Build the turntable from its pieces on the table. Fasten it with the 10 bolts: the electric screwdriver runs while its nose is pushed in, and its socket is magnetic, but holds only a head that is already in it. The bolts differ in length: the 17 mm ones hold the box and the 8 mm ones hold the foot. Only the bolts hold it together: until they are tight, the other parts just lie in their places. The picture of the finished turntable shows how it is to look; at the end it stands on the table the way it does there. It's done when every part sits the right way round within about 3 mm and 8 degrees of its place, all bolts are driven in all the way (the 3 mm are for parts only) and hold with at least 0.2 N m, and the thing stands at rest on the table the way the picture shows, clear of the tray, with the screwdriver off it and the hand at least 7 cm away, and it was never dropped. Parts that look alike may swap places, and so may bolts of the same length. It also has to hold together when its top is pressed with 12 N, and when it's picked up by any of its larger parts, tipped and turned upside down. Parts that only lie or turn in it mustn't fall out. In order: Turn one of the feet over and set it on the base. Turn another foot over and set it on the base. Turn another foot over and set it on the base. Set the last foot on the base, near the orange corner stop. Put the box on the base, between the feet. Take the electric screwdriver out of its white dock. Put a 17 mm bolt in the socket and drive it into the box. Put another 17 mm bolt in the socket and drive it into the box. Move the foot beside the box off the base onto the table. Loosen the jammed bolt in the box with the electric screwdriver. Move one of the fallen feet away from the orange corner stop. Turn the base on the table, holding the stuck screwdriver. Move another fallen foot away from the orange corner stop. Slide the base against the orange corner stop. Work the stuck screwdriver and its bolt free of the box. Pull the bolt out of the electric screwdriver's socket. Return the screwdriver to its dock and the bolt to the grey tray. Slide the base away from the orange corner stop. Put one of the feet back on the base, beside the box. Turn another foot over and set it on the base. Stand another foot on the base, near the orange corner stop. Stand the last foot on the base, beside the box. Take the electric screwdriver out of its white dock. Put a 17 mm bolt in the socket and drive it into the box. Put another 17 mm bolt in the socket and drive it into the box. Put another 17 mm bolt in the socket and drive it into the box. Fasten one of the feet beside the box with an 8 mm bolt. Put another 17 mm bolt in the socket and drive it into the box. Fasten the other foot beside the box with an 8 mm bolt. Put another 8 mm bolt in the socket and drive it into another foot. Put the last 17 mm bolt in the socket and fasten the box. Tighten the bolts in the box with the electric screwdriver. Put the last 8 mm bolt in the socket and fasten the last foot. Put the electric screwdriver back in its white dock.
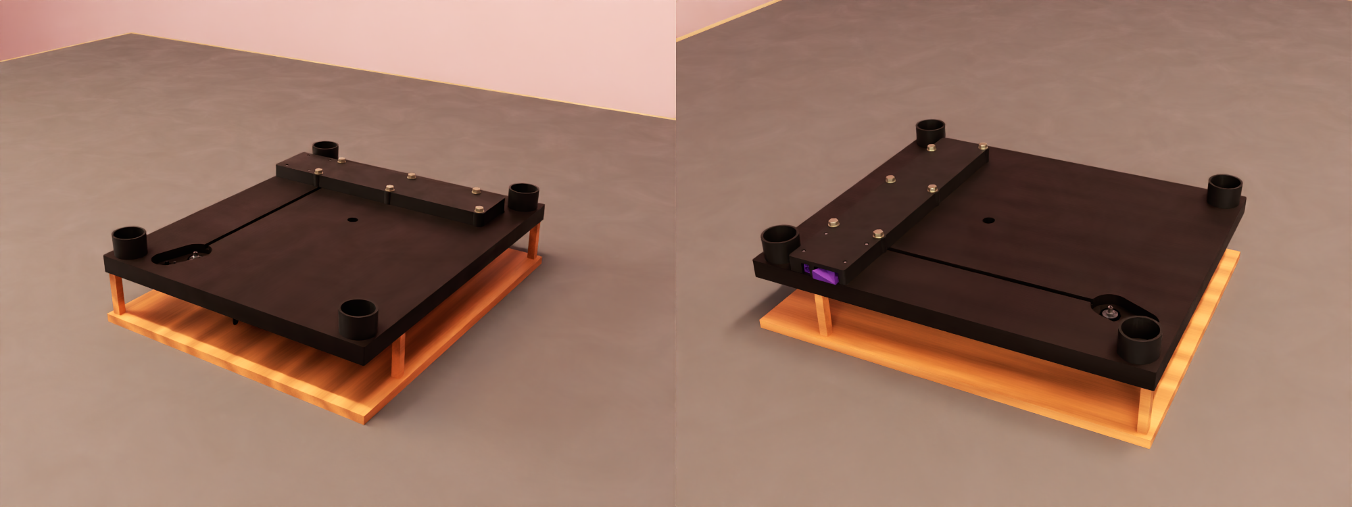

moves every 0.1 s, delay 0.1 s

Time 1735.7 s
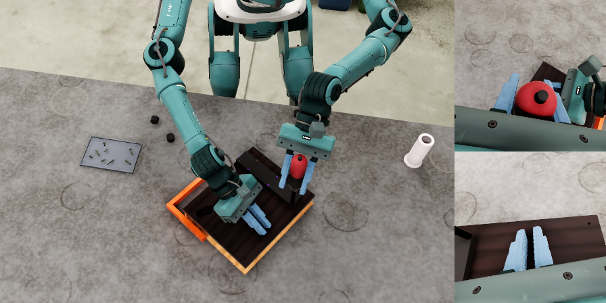C557 R524753359560566454441498420011e463709451 L536715362473566430408503538034e597692459

L500501499
hold
hold
hold
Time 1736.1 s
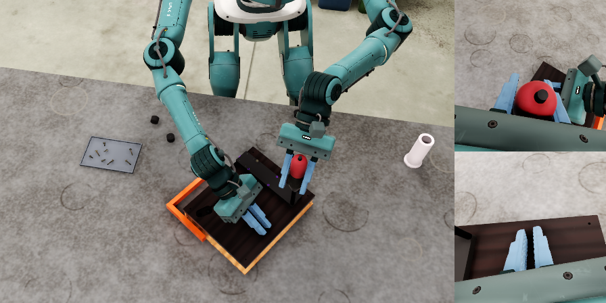C557 R524753359560566454441498420011e463709451 L536715362473567430408503538034e597692459

hold
hold
hold
hold
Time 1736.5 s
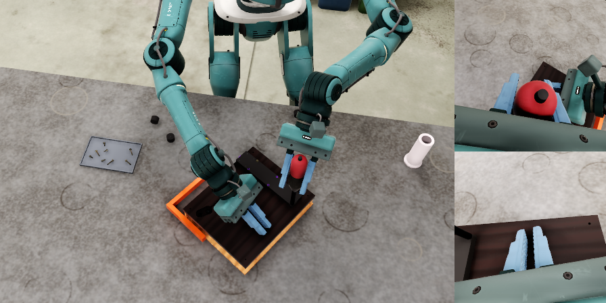C557 R524753359560566454441498420011e463709451 L536715362474567430408503538034e597692459

hold
hold
hold
hold
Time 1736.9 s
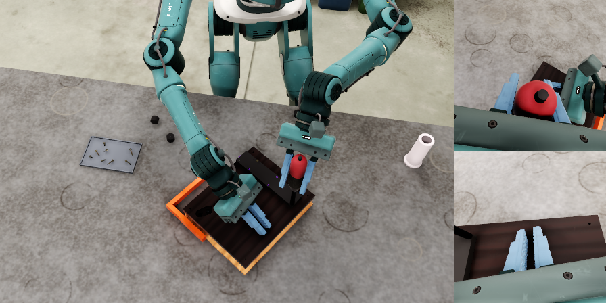C557 R524753359560566454441498420011e463709451 L536715362474567430408503538033e597692459

hold
hold
L500501498499500501500
hold
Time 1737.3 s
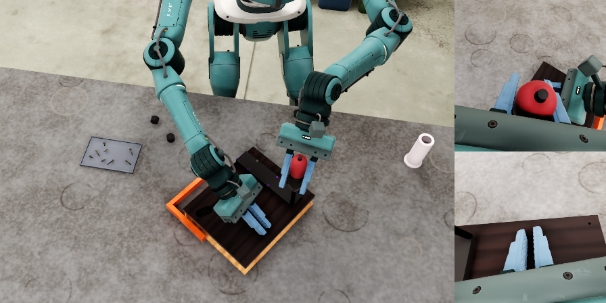C557 R524753359560566454441498420011e463709451 L536715362474567430408503538034e597692459

hold
hold
L500501499
hold
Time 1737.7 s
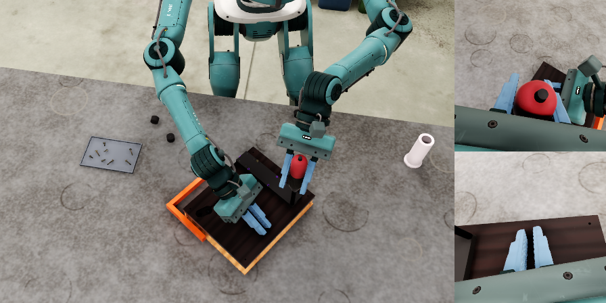C557 R524753359560566454441498420011e463709451 L536715362473567430408503538034e597692459

hold
hold
L500502498
L500501498
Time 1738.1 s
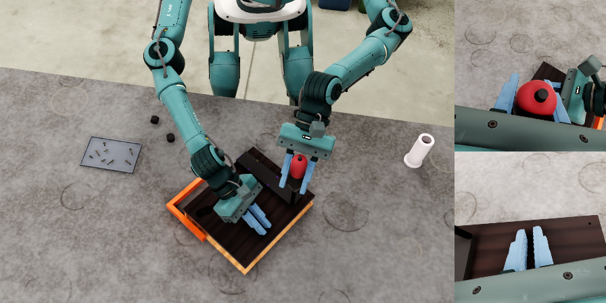C557 R524753359560566454441498420011e463709451 L536715362474567430408503538034e597692459

hold
hold
hold
hold
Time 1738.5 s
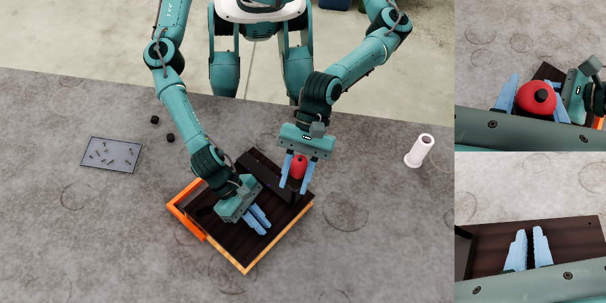C557 R524753359560566454441498420011e463709451 L536715362474567431408503538034e597692459

L500502498
L500501498
hold
hold
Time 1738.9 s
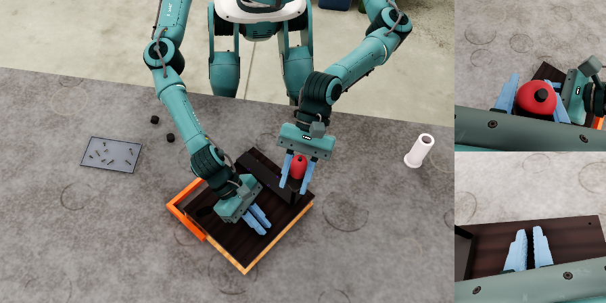C557 R524753359560566454441498420011e463709451 L536715362473567430408503538034e597692459

hold
hold
L500502499
L500501499
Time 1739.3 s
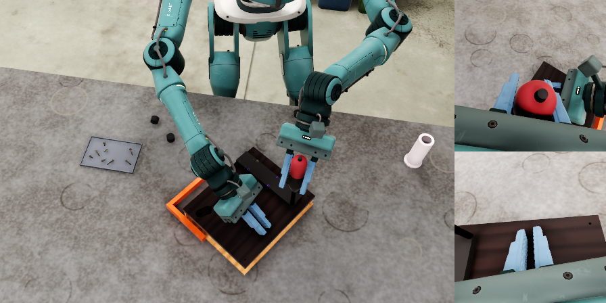C557 R524753359560566454441498420011e463709451 L536715362473566430408503538034e598692459

hold
hold
hold
hold
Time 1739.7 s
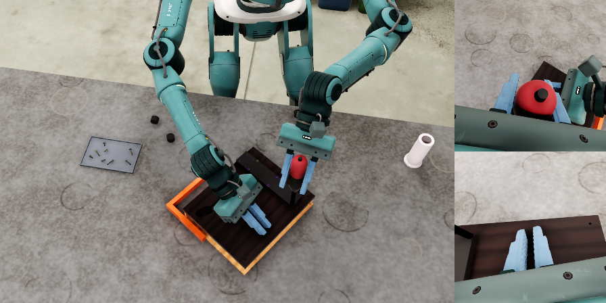C557 R524753359560566454441498420011e463709451 L536715362473567430408503538033e597692459

hold
L500501499
hold
L499502499
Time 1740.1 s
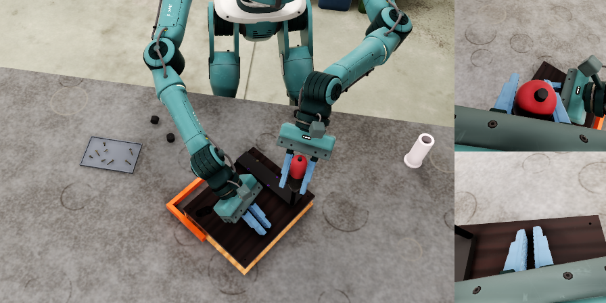C557 R524753359560566454441498420011e463709451 L536715362474567430408503538034e597692459

R497506502 L497502500
R496506504 L495502502
R495506504 L494502504
R495506505 L493502505
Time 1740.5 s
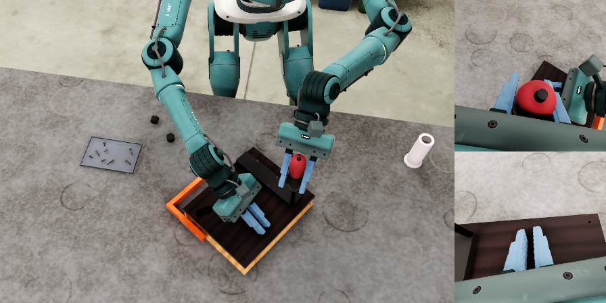C557 R524753360560566454441498420011e461709451 L536715363475567430408504538034e597692459

R494506505 L491502506
R494506505 L489502508
R494506505 L487501509
R494505506 L485501510
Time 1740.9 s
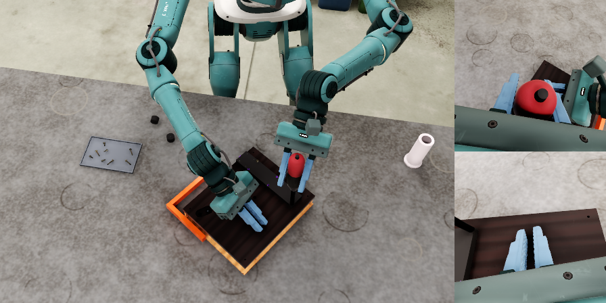C557 R522753361560566454441498420011e457709452 L535715364475567430408506538034e598692459

R495506505 L486501509
R495506505 L487501508
R495506505 L486501510
R495506505 L486501509
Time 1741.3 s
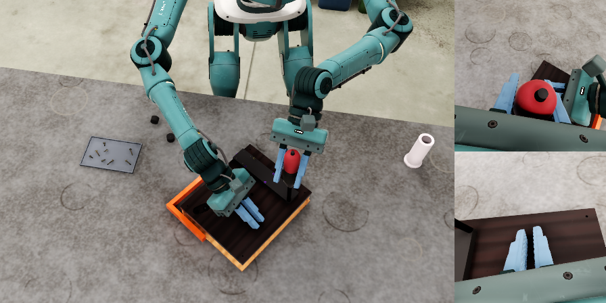C557 R520753363560566454440498420011e453709453 L532715366476567430407506538034e598692459

L489501506
L490501504
hold
hold
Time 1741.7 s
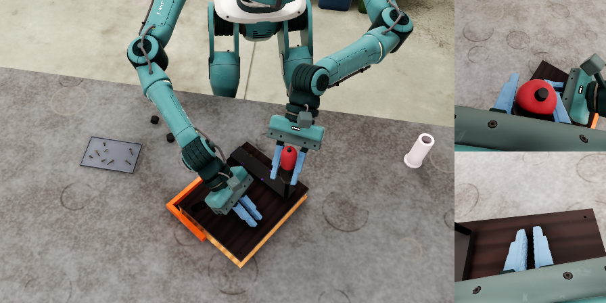C557 R519753364560566454440498420011e452709454 L532715368476567429407506537034e598692459

hold
R499506501
hold
hold
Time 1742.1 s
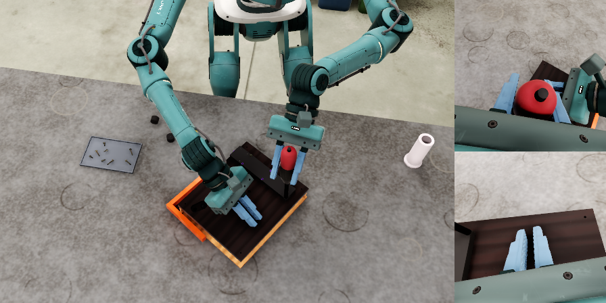C557 R519753364560566454440498420011e452709454 L532715368476567429407506537034e598692459

hold
hold
hold
hold
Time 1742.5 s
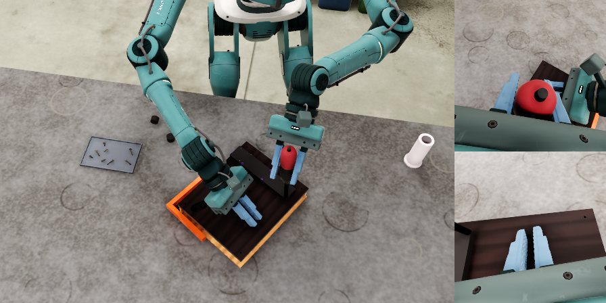C557 R519753364560566454440498420011e452709454 L532715368476567429407506537034e598692459

hold
hold
hold
hold
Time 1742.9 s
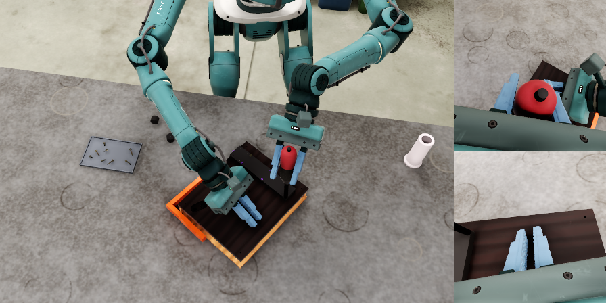C557 R519753364560566454440498420011e452709454 L532715368476567429407506537034e598692459

hold
hold
L491502503
hold
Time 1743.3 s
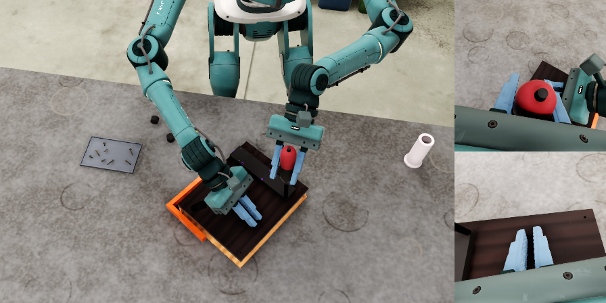C557 R519753364560566454440498420011e452709454 L531715368476566429407506537034e598692459

hold
hold
hold
hold
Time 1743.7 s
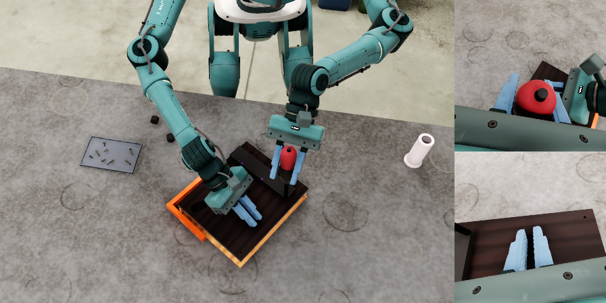C557 R519753364560566454440498420011e452709454 L531715368476566429408506537034e598692459

hold
hold
hold
L491501503
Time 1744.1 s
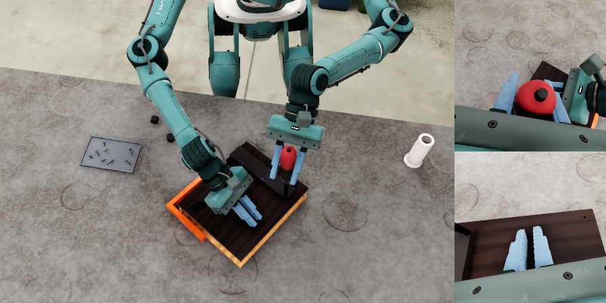C557 R519753364560566454440498420011e452709454 L531715368476566429407506538034e598692459

hold
hold
L491503503
L491502503
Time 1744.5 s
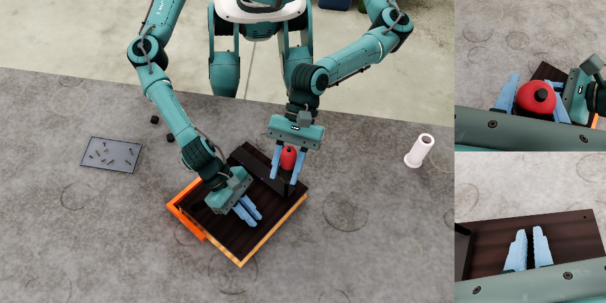C557 R519753364560566454440498420011e452709454 L531715368476566429407506537034e598692459

hold
hold
hold
hold
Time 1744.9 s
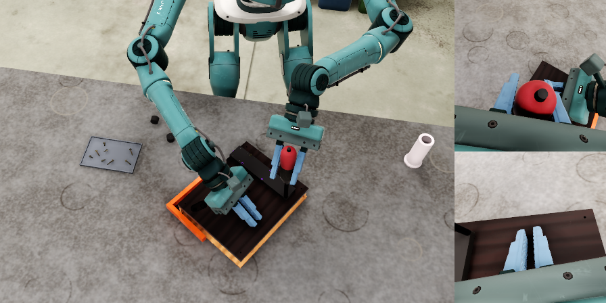C557 R519753364560566454440498420011e452709454 L531715368476567429408506538034e598692459

hold
L491502503
L491502503
hold
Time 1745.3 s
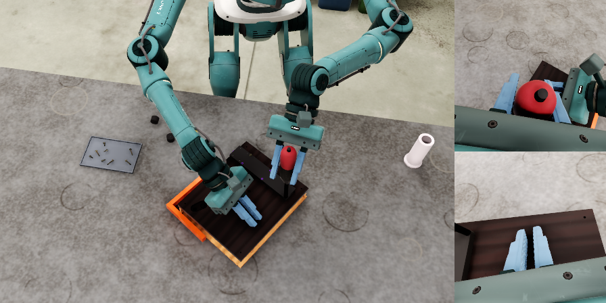C557 R519753364560566454440498420011e452709454 L531715368476566429407506538034e598692459

hold
hold
hold
hold
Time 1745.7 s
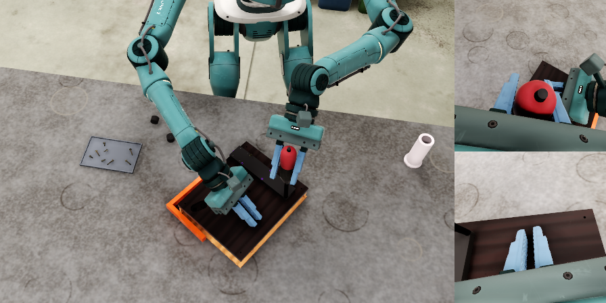C557 R519753364560566454440498420011e452709454 L531715368476567429407506537034e598692459

hold
hold
hold
hold
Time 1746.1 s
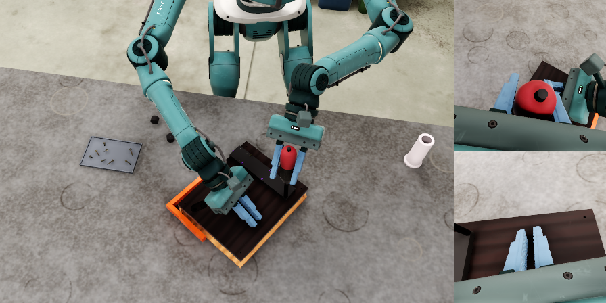C557 R519753364560566454440498420011e452709454 L531715368476566429407506537034e598692459

hold
hold
hold
hold
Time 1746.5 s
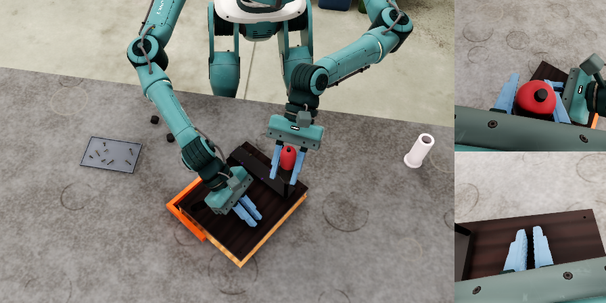C557 R519753364560566454440498420011e452709454 L531715368476567429408506538034e598692459

hold
hold
hold
hold
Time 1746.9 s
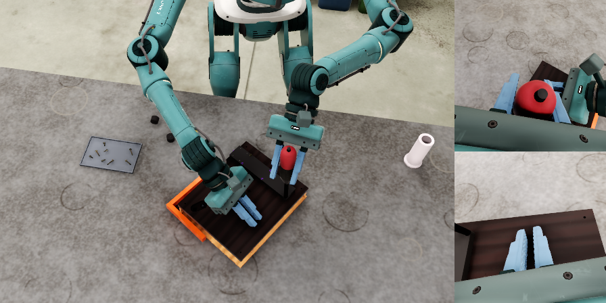C557 R519753364560566454440498420011e452709454 L531715368476566429407506538034e598692459

hold
hold
hold
L490502504
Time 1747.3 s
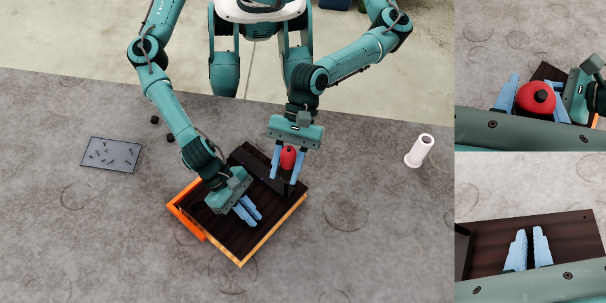C557 R519753364560566454440498420011e452709454 L531715368476566429407506537034e598692459

L488502506
L485502508
R500506500 L483502509
L481501511
